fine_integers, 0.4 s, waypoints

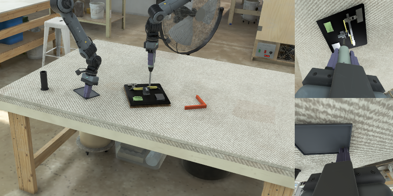R 177 -372 779, 11 -27 -96, 93 38 0, 2. L 305 -25 986, 1 1 -100, -71 71 0, 35. Base. Camera 1857 -953 1663, -77 45 -45, 48 87 6
17658,-37183,77854,16088,23939,-2364,158,30531,-2486,98588,-11957,28885,18,3460,0,0,0

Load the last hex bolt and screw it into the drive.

17859,-36694,80069,16229,23908,-2153,0,30508,-2469,98678,-11958,28885,20,42,-1,-1,0
